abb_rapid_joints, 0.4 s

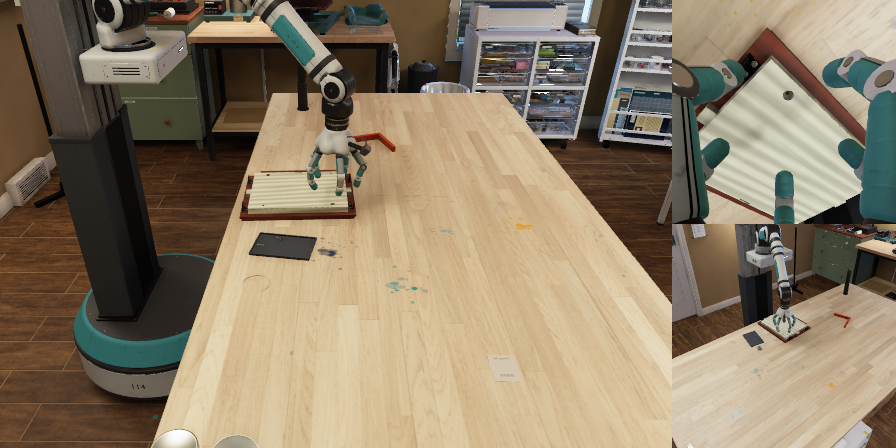R joints 24 64 70 -1 48 162, 647 -268 857, -4 0 -100, -100 9 4, 100, tips 0 -59 147, 55 -18 147, 34 47 147, -34 47 147, -55 -18 147. Torso joints 776. Base. Camera 685 -1567 1505, -2 86 -52, 100 3 0
MoveAbsJ [24.3,64.2,69.7,-1.1,48.2,161.5], vmax, fine, tool0;
g_MoveTo 100.2;
Set_thumb [0.0,-58.7,146.5];
Set_index [55.1,-18.0,146.5];
Set_middle [33.7,46.9,146.7];
Set_ring [-33.7,47.1,147.0];
Set_little [-54.7,-18.0,146.6];
Set_torso [776.2];
Set_base [0.0,0.0,0.0];

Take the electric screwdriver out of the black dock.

MoveAbsJ [24.2,63.6,69.7,0.2,46.5,161.2], vmax, fine, tool0;
g_MoveTo 100.7;
Set_thumb [0.0,-58.3,146.5];
Set_index [55.8,-18.3,146.6];
Set_middle [34.1,47.5,146.8];
Set_ring [-34.0,47.6,147.1];
Set_little [-55.4,-18.3,146.6];
Set_base [-0.1,0.0,0.0];
